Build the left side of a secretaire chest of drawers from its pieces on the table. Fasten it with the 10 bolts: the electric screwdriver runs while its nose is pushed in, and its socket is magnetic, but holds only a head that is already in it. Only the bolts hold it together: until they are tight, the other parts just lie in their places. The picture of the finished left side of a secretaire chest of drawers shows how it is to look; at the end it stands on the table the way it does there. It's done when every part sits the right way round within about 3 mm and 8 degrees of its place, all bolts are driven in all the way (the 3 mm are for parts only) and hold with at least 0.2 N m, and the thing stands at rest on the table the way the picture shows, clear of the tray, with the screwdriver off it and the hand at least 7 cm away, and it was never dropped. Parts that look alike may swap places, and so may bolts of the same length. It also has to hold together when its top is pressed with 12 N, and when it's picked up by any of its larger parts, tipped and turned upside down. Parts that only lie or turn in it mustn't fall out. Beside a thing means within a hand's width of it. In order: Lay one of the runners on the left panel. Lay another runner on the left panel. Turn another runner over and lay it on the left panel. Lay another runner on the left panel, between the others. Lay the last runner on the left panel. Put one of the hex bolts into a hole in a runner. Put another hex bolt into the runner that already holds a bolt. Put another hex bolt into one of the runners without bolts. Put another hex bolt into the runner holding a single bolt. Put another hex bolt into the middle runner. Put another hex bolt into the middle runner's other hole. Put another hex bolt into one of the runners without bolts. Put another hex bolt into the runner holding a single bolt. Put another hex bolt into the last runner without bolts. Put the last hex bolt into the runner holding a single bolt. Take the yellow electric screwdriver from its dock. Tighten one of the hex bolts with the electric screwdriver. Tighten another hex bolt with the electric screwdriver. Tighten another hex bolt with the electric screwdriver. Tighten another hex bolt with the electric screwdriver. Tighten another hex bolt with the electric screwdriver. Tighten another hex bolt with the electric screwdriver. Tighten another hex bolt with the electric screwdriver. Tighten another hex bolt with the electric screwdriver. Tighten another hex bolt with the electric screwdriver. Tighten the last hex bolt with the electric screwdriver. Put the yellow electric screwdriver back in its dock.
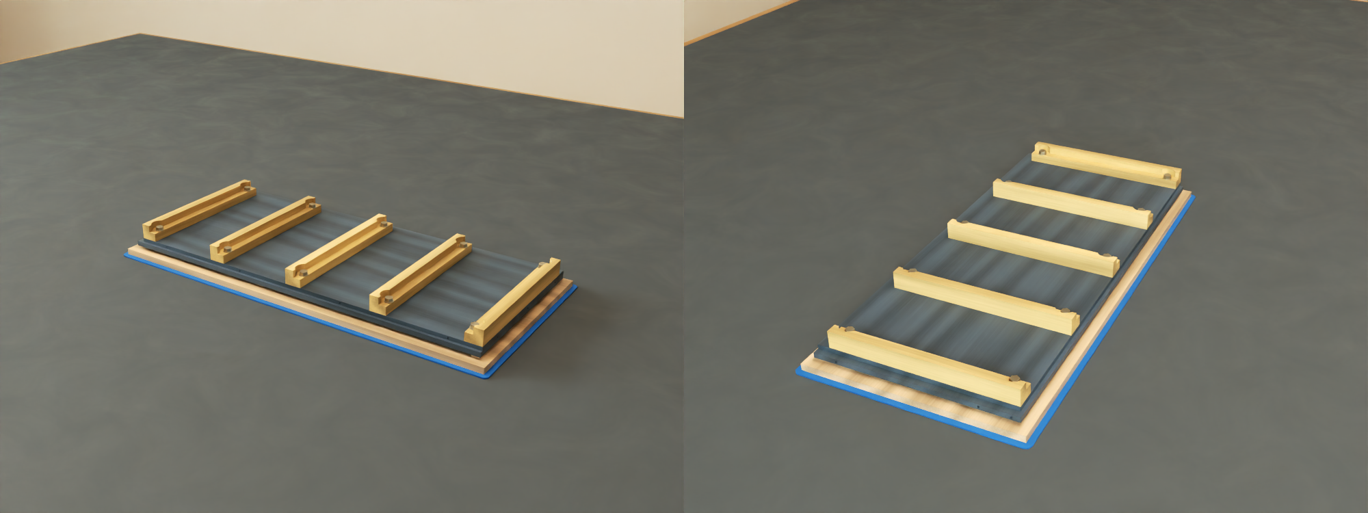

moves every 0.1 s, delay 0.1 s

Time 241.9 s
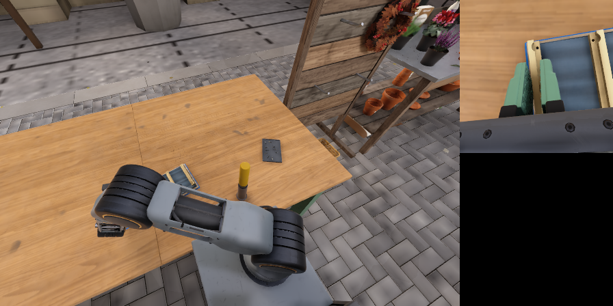C553 R387685326457565563582500557013e456583286

R500504500
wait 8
R500501500
R500500500500500500516
hold
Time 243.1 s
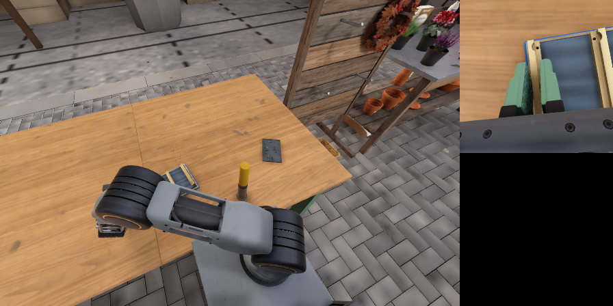C553 R387686326457564563583500556013e455584286

hold
hold
hold
hold
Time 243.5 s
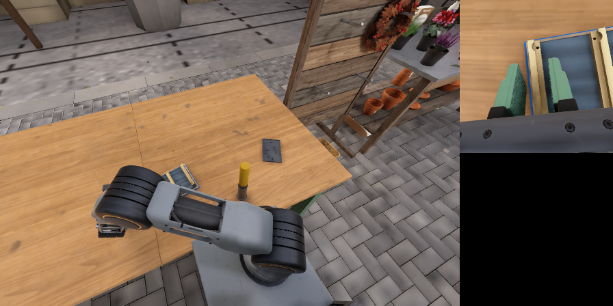C553 R387686326457564563583500556029e456584286

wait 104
R501498500
R501494501
R504490504500501500495
R512487510501504500500
R522487517501507500500
